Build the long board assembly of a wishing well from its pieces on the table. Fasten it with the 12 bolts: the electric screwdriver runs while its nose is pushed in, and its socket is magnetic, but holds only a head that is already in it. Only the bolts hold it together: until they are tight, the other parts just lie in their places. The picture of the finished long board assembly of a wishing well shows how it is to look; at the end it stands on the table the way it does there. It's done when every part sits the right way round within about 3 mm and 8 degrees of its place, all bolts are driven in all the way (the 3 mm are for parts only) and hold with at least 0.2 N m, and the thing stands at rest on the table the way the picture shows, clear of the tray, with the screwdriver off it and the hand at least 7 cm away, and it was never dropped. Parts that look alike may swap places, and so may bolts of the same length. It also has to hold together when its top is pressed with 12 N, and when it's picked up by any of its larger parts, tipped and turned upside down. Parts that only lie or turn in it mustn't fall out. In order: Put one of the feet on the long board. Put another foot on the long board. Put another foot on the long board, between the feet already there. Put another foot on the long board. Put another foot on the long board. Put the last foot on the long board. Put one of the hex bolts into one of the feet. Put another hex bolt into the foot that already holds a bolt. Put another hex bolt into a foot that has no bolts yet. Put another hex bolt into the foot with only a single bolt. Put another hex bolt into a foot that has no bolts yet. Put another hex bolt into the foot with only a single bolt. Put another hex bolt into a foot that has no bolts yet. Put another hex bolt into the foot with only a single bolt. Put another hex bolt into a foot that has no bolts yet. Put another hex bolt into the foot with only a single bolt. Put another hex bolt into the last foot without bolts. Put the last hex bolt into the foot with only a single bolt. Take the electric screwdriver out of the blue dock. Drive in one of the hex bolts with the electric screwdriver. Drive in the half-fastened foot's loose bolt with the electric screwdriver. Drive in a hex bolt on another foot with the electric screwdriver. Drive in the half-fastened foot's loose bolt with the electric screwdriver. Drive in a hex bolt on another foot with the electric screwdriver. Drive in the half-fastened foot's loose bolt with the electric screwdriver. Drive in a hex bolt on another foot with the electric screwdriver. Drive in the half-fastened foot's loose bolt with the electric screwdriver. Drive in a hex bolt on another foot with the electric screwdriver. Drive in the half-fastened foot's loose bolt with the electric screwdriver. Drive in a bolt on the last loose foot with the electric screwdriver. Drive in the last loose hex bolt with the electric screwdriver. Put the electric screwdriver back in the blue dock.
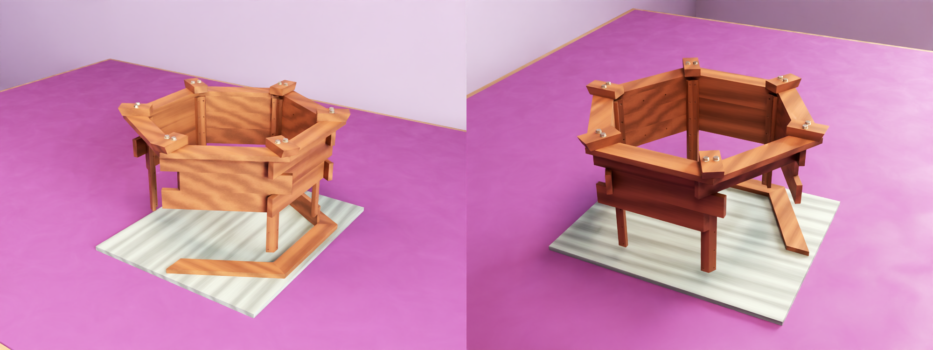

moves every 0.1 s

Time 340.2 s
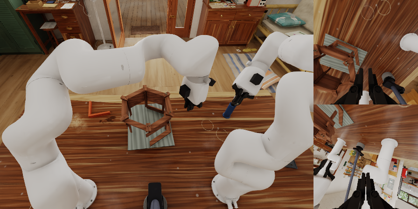C550 R584627361446551434584535458002e587563312 L533626353500600499553499415011e441567301

R460504509487515498500 L512510507
R460507509487515498500 L505505503
R460509508487515498500 L502501501
R461512505487515498500
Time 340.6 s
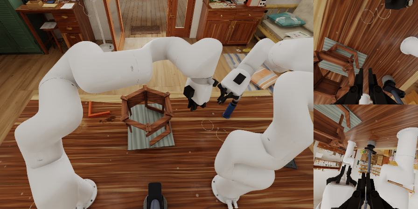C550 R568630365434542437574522437002e586563313 L537628355500600499553499415011e444569304

R462515502487516498500
R465519499487516498500
R469523496488515497500
R473521493490512498500
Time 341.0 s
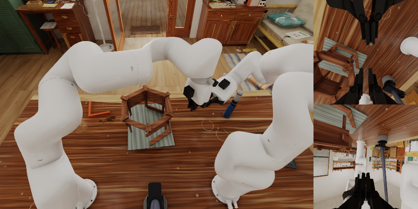C550 R553637364424533444560505420002e584563312 L536629355500600499553499415011e444569303

R477514491494508498500
R483507492498504499500
R490502494
R495501496
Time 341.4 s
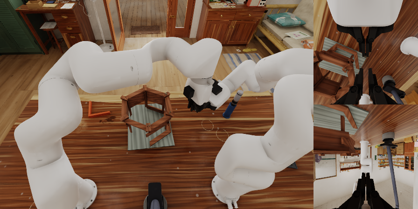C550 R546641361420531448554499416002e583562309 L536629355500600499553499415011e444569303

hold
hold
hold
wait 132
R502500501
